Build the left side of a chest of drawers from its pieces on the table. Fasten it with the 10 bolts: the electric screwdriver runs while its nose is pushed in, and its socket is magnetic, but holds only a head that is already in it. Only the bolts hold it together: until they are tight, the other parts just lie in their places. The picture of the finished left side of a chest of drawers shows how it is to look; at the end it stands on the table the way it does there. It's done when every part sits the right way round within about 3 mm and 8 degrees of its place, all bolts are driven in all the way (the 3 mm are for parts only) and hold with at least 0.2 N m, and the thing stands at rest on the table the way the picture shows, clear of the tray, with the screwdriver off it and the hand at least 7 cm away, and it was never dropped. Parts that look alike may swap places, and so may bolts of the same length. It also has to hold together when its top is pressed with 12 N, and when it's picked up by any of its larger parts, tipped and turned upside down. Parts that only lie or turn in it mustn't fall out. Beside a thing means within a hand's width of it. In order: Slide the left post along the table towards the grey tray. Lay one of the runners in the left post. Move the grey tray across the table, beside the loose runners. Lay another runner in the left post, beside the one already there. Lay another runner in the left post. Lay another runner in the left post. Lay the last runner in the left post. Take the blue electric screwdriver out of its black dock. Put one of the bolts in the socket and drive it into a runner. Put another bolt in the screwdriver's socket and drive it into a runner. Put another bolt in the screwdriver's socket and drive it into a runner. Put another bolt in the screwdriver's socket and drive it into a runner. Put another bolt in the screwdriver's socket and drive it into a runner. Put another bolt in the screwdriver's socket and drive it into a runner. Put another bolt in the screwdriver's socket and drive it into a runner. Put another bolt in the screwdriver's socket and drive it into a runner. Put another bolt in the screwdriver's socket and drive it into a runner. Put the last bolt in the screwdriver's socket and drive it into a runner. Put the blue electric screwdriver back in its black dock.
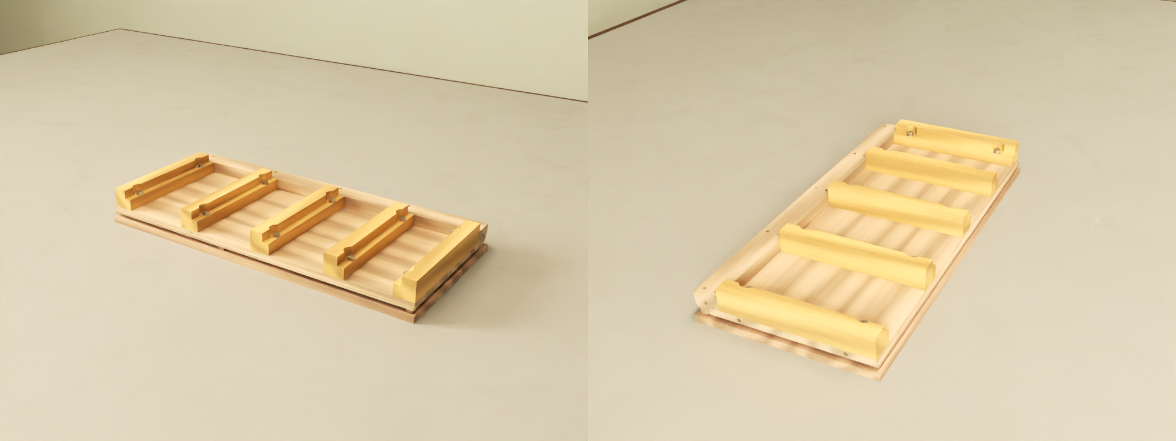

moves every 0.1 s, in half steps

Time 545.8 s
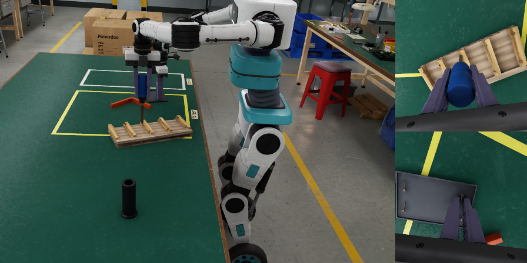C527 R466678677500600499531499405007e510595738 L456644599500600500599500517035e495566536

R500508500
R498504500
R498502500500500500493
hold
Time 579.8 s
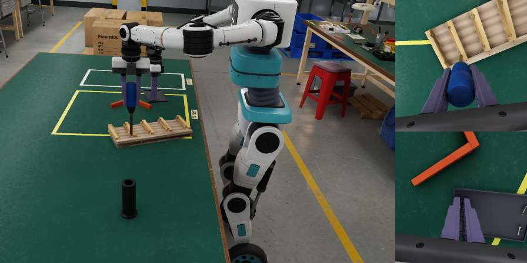C527 R461678675503599487480514597006e512598736 L449643572499600500598501518035e504566522

R500500502
R500498504
R500498506 L502510498
R500500508
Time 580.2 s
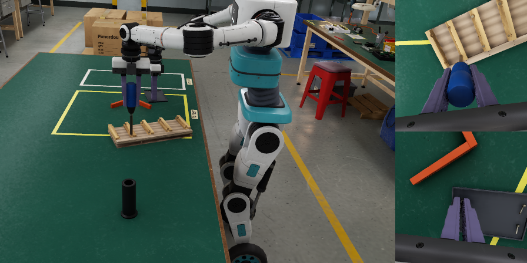C527 R461678676502599487480513597006e512598736 L449643572499600500598501518035e504566522

R500502508
R500504506500500498514
R500502502500500500505
R500500500
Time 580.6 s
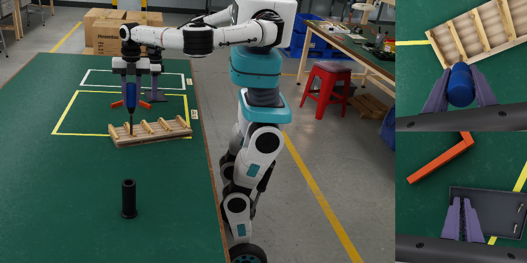C527 R461678677503599487480514597006e512598737 L449643572499600500598501518035e504566522

hold
hold
hold
hold
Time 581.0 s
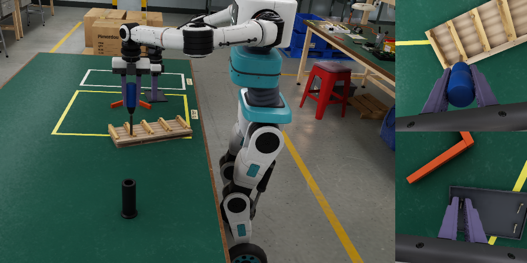C527 R461678677502599487480514597011e513598737 L449643572499600500598501518035e504566522

R500494500
R500486500
R506476502508500502500
R514470504518500502503
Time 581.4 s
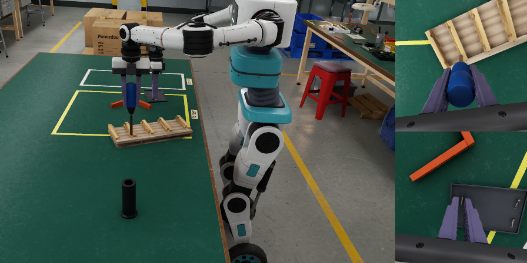C527 R462674678501600491480509597011e512597738 L449643572499600500598501518035e504566522

R516474504518500502500
R514482502514500502500
R508492502510500502496
hold
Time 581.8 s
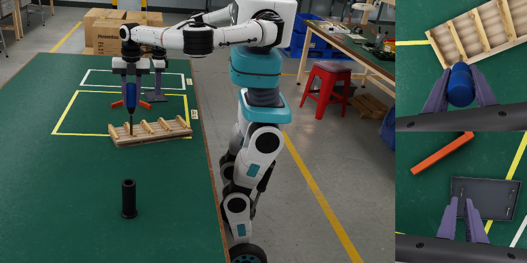C527 R465671678499600500480499598014e510595737 L449643572499600500598501518035e504566522

hold
hold
hold
R500500498
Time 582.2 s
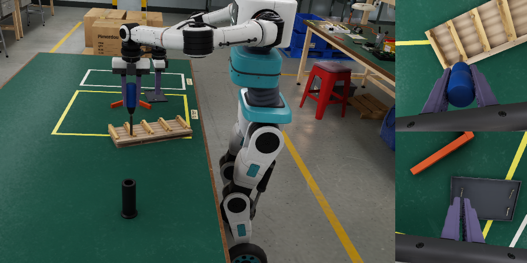C527 R465671678500600500480499598006e510595737 L449643572499600500598501518035e504566522

hold
R500500500
hold
hold
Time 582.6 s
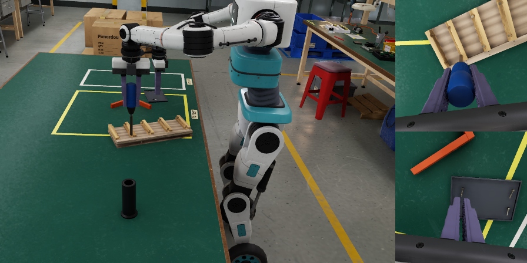C527 R465670678500600500480500598006e510595737 L449643572499600500598501518035e504566522

hold
hold
hold
hold
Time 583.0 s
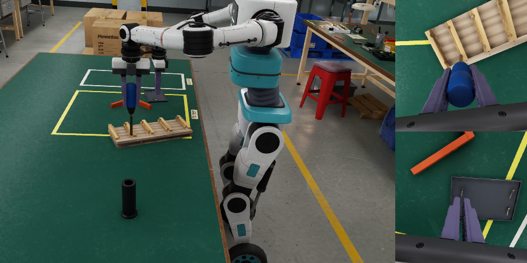C527 R465671678500600500480500598006e510595737 L449643572499600500598501518035e504566522

hold
hold
hold
hold
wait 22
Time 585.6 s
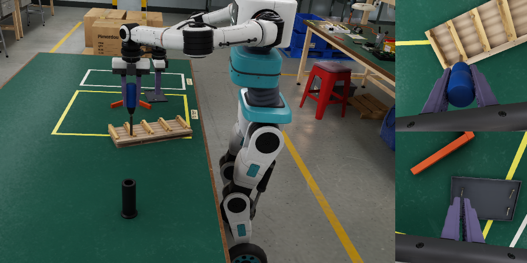C527 R465671678500600500480500598006e510595737 L449644572499600500598501518035e504566522

R498504500 L502510498
R496510500 L502514500
R494520498500502500500 L502514500
R492528498
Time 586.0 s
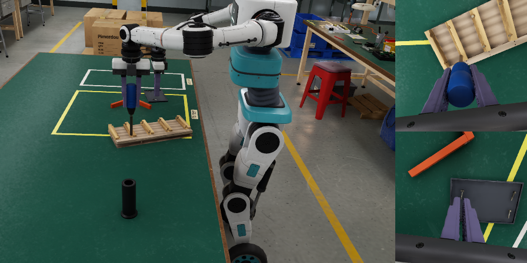C527 R464674678500600500481500598006e510596736 L449644572499600499598501518035e504566522

R494526498500502500500
R498522498
R498518500
R498512500
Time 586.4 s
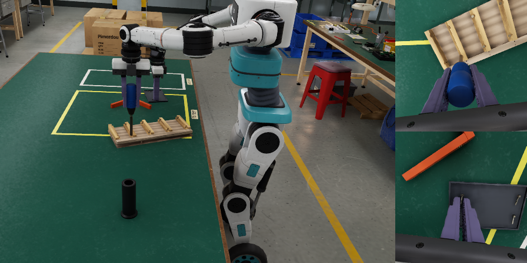C527 R463678678500600500481500598006e510598734 L449644572499600500598501518035e504566522

R498508500
R500506500
hold
R500502500500500500494 L502510498
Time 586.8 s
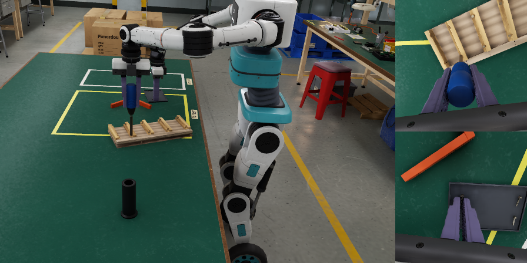C527 R463679678500600500481500598006e510598734 L449644572499600500598501518035e504566522

hold
hold
hold
hold
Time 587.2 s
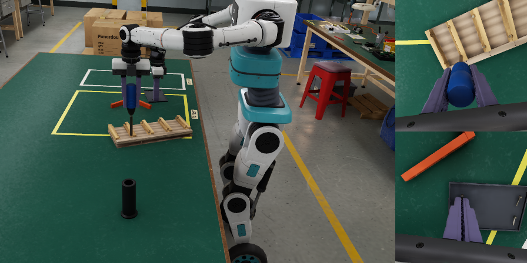C527 R463679678500600500481500598002e510598734 L449644572499600500598501518035e504566522

hold
hold
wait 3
L504510498
hold
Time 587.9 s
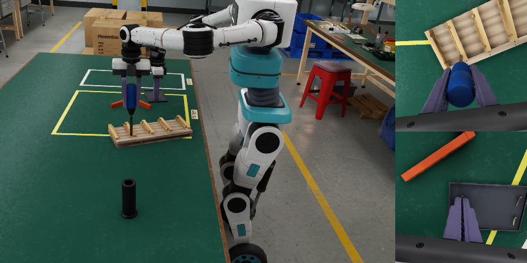C527 R463679678500600500481500598002e510598734 L449644572499600500598501518035e504566522

hold
hold
hold
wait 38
R500498500 L502508498
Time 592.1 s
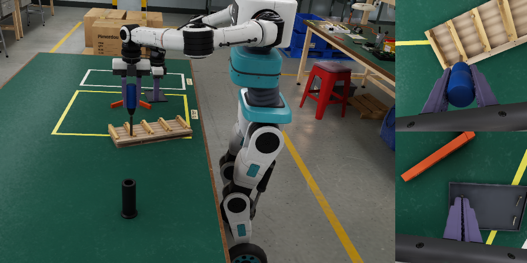C527 R463679678500600500481500598002e510598734 L449644572499600500598501518035e505566522

R498488500 L502500498
R498470494496498500500 L502498496502500498500
R498454486492492502500 L500500490506500498500
R496456478488484504500 L498504482514500494500
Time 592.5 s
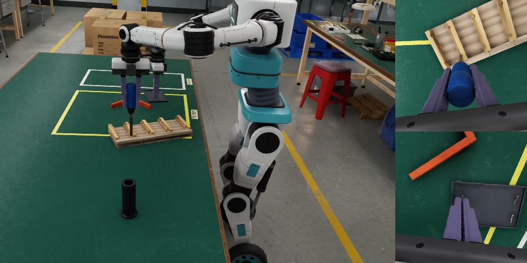C527 R463673676499600497478502598002e510596736 L448643571499600502598500518035e505566520

R494468470482476506500 L496504472524500492500
R492478462478472508500 L496506466530500492500
R494484460478472508500 L496508464532502492500
R494486462478472510500 L496510466530502492500
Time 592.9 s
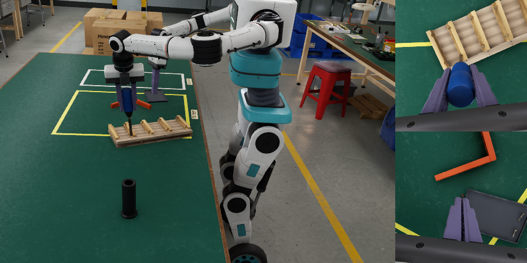C527 R461667669495598482459514590002e512595739 L447644564505597525598491516035e511570515

R496486462476472512500 L496510470526500492500
R496486462476472512500 L496506480518500494500
R494486462478472514500 L498500488510500496500
R494486462478472516500 L500492494504502498500
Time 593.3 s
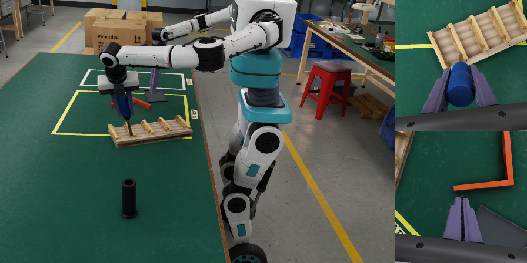C527 R460664661492593464439524576002e515596741 L446646559508591540598485515035e513574514

R494484462478474516500 L500482494
R494484462478474516500 L498476494500500498500
R494486462480476518500 L496476492
R492484462480476520500 L496472508502504502500
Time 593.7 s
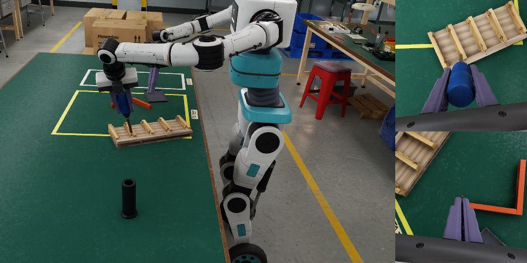C527 R458661652489585448422525558002e517598742 L446642558509591541598483514035e512572514

R494484462480476522500 L500460534504514508500
R494484462478478522500 L504450562504522510500
R494484462478478522500 L510448580504524512500
R494484462480478524500 L512450590504526514500e488480510
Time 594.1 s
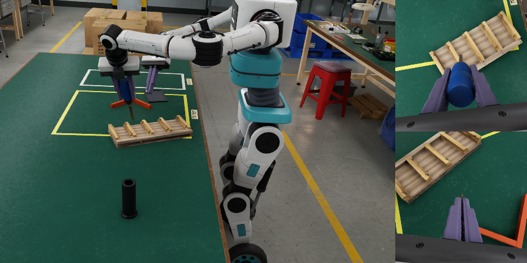C527 R457657644486573433410519539002e519602741 L447632570509590542600490500035e511570515

R494482460480480526500 L512450590506528514500
R496484464480482524500 L512448592506528514500
R494484468482482522500 L512450594506528514500
R496488474486486520500 L510450592506528514500
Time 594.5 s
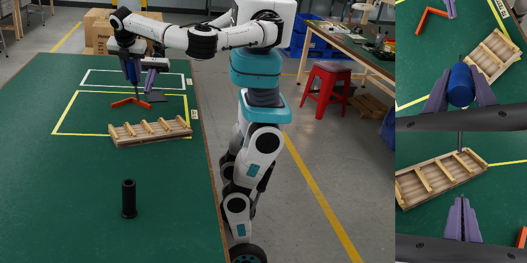C527 R455654636485560422403506523002e521607739 L449621591508590543598502478035e506566519

R498490482490490514500 L508448592506528514500
R502494492 L506458586504526512500
R500498498498498502500 L506476576504520510500e474486538
Re498498504 L504494556504512506500
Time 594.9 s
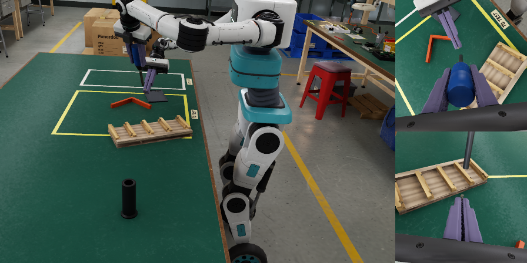C527 R455653633485555418402500519002e521609738 L451613610508589544591512460035e500563528

L504504528502506504500
L502506510
hold
hold
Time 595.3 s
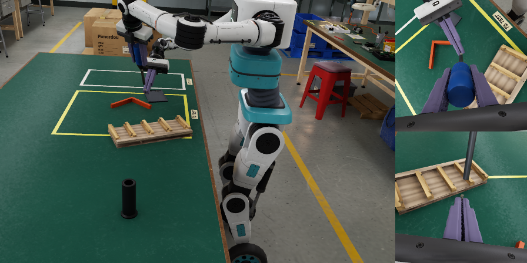C527 R455653633485555418402500518002e521608738 L452614614508589545590514458035e499563530

hold
hold
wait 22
L502504502
L502510504
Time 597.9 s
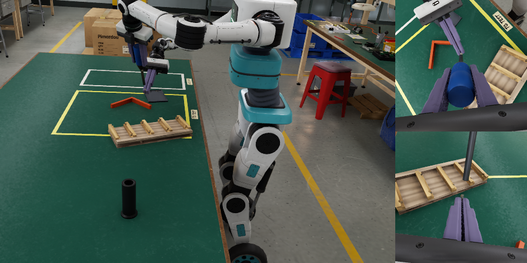C527 R455653633485555418402500518002e521608738 L452615614508589545590514458035e499563530

L504516508
L504518510
L502518510
L500516508
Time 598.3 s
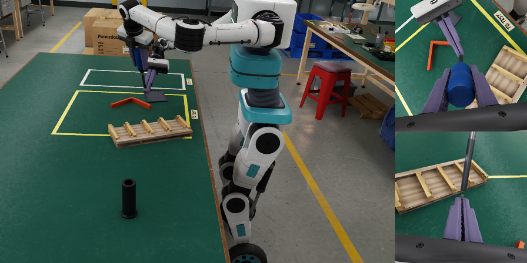C527 R455653633485555418402500518002e521608738 L452620616508589545590514458035e498565530

L500512506
R500498500 L500508504
L500504502
L502502502
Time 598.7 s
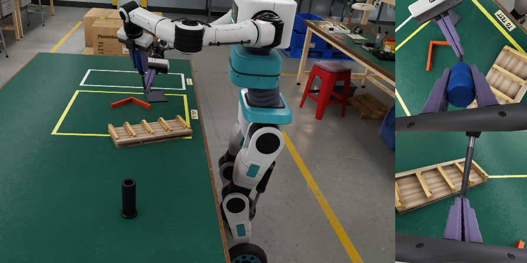C527 R455653633485555418402500518002e521608738 L452621617508589545590513458035e498566531

hold
L502502502500496498500
L502502502500486492500
L502502502498474486500
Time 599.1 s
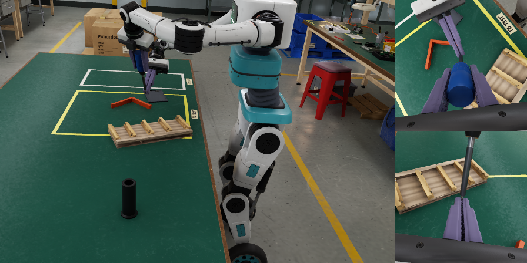C527 R455653634485556418402500518002e521608738 L452622617508589545593510465035e498566531

L502502500498464482500
L502502500496458480500
L502502500496452476500
L502502502496446472500
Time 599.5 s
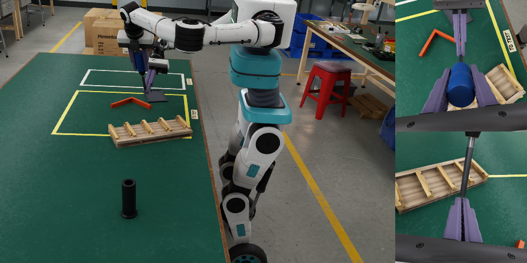C527 R455653634485556418402500518002e521608738 L452622617508589545600492499035e498565531

L502504502494440470500
L502504504494438468500
L502502502494436468500
L502500500494436468500
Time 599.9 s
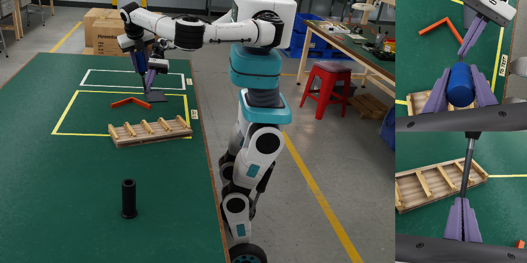C527 R455653634485556418402500518002e521608738 L453622617508589545584470545035e498564531

L502500500494438470500
L502502500496452476500
L502502500500496498500
L500502500502538518500
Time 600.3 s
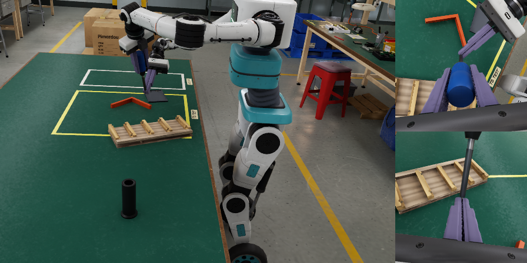C527 R455653633485556418402500518001e521608738 L453622617507589545572464559035e499563530

L500502500504554526500
L500502500504550524500e500502502
Re502500500 L502502500502530516500
Le498500502
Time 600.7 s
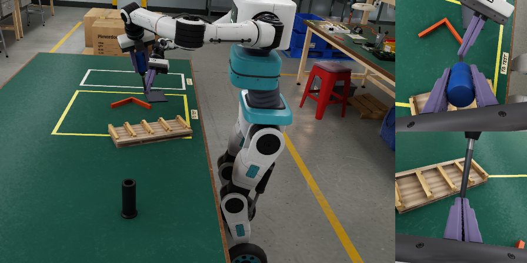C527 R455652633485556418402500519001e520609739 L453622617507589545591475535035e499563530

hold
hold
hold
hold
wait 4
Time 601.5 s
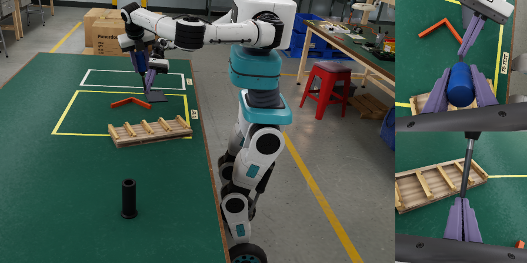C527 R455653633485556418402500518001e521608738 L453622617507589545590475535035e499564530

hold
hold
L500500500
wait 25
R500500500500500500514
R500500500500500500511
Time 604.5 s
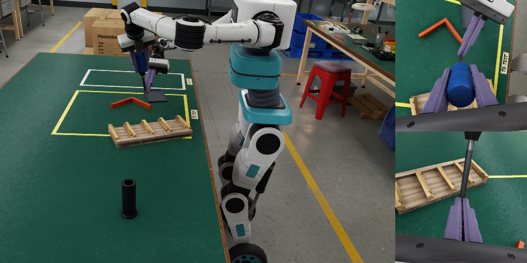C527 R455653633485556418402500518004e520608738 L453623617507589545590475535035e498564530

hold
hold
hold
R502498506 L500492498
R504492514500500500507 L500484492
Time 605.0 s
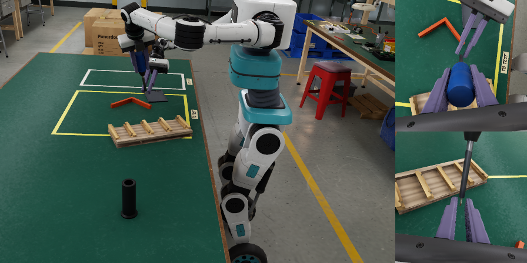C527 R455652634485555418402500519015e521608739 L453622617507589545590475535035e498563530

R504490528504504496500 L494480480496502502500
R502494544510510488500 L484484466488506504500
R500502554516516482500 L476498458480510506500
R500510556520518478500 L472512454474514510500
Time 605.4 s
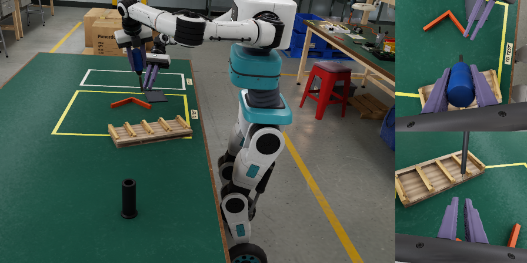C527 R455651643483562423404506526012e522603744 L450620610507593536593481533035e498560531

R500512554522520478500 L470520450472516510500
R498512552522520478500 L470522448470514510500
R498514552522520478500 L470522450470514508500
R500514552522522478500 L470522452472516508500
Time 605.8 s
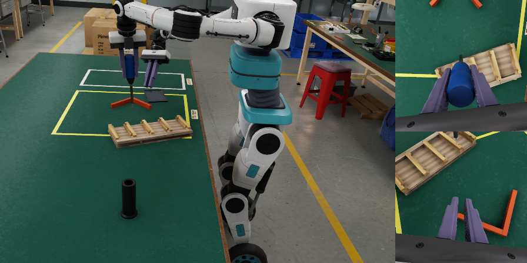C527 R455654654485576437411517542012e521597747 L443625599503599514597494524035e495558537

R500514552522524480500 L476528460476514506500
R500514552522524482500 L486532472482508504500
R500514554522524482500 L494528484490504502500
R500514552522524484500 L498518496498502502500
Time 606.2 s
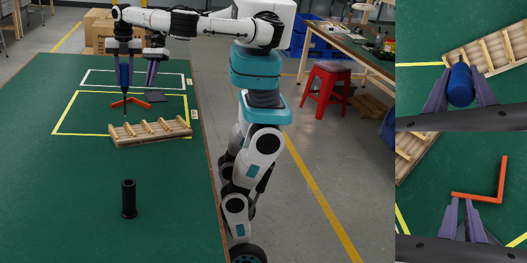C527 R456657666487588453423521561012e520594748 L439632592500600500598500518035e494559540

R500512552522524486500 L500508500
R500512552522526486500 L500502500
R500512554524526486500
R502514554524526488500
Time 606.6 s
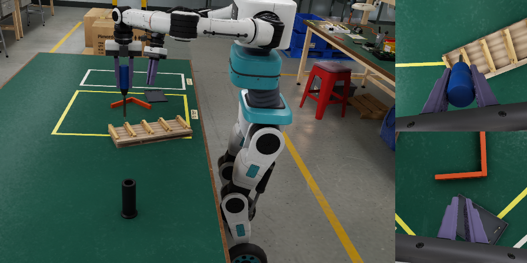C527 R456660678490595471439517578012e518591747 L439634592500600500598500517035e494560540

R500512552524528490500
R502512552522528492500e490486494
R502510552522528492500
R500510554524528494500
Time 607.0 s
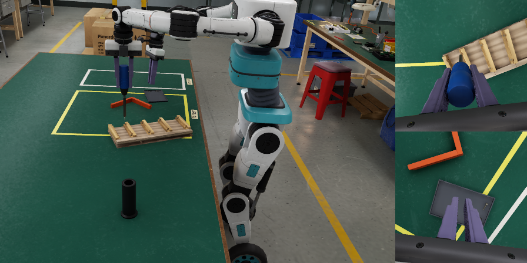C527 R456662689492599490459506591012e516589746 L439633592500600500598500517035e494559540

R500512552524528494500
R500512550524528496500
R500518546522524496500
R500526538518520496500
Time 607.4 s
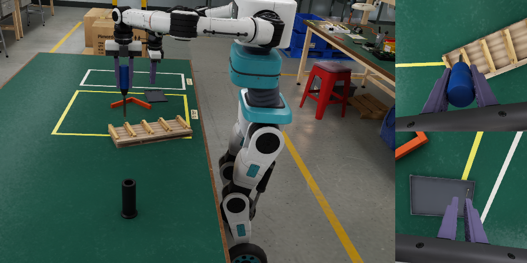C527 R456665700496600509478490597012e514589744 L439634592500600500598500517035e494559540

R500524522510512498500
R502520508
R500510502
R500504500
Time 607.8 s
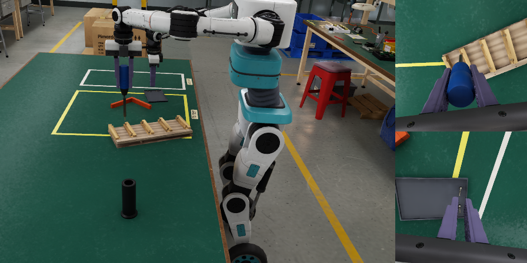C527 R456670703498599514483486598012e513590743 L439633592500600500598500517035e494559540

hold
hold
hold
hold
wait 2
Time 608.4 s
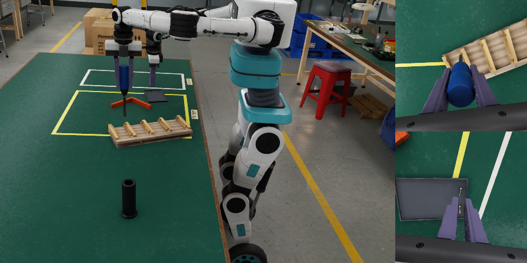C527 R456670703498599514483486598012e513590743 L439634592500600500598500517035e494559540

hold
hold
hold
hold
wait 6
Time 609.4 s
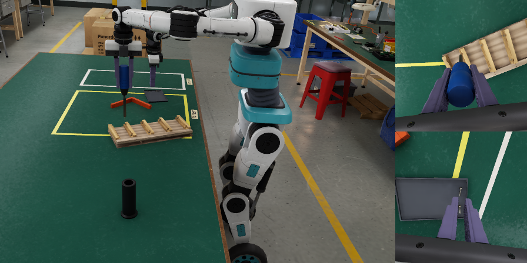C527 R456670703498599513483486598012e513590743 L439634592500600500598500517035e494559540

hold
hold
hold
hold
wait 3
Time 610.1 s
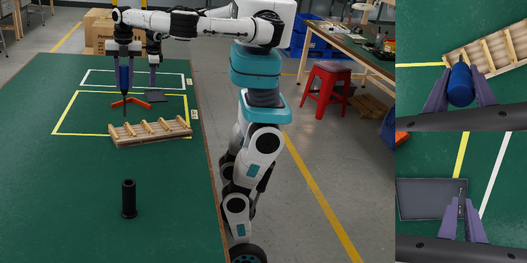C527 R456670703498599513483486598012e513590743 L439634592500600500598500517035e494559540

hold
hold
hold
hold
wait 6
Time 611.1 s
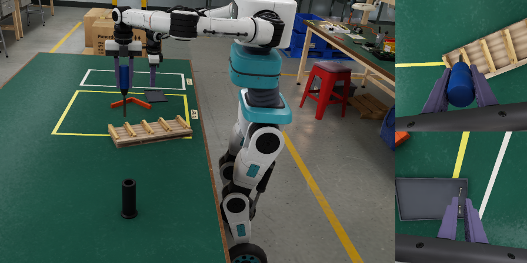C527 R456670703498599513483486598012e513590743 L439634592500600500598500517035e494559540

hold
hold
hold
hold
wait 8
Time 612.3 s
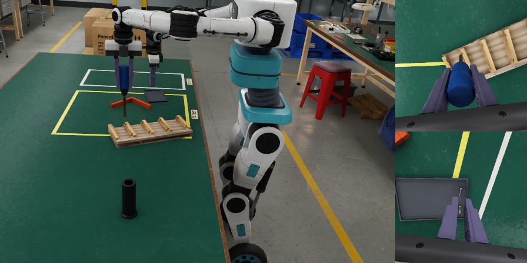C527 R456670703498599513483486598012e513590743 L439634592500600500598500517035e494559540

hold
hold
hold
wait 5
L502502498
